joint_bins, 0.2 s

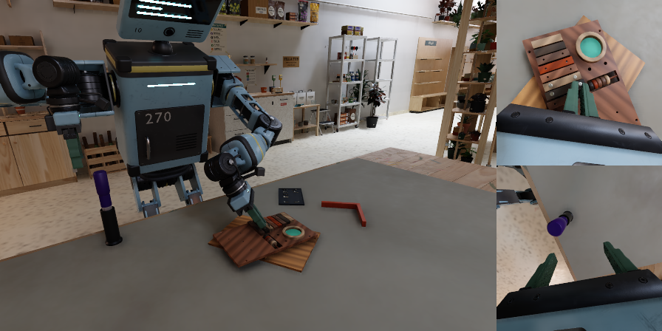R joints 118 77 -87 134 -82 96 -29, 338 -331 282, 0 0 -100, 100 -7 0, 85. L joints 80 8 -83 75 32 -100 119, 547 88 51, 32 43 -85, 80 -60 0, 6. Torso joints 459. Base. Camera 1143 -336 472, -80 51 -31, 55 83 -3

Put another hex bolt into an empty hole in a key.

128 128 128 128 128 128 128 198 127 128 128 127 127 129 128 0 128 128 128 128
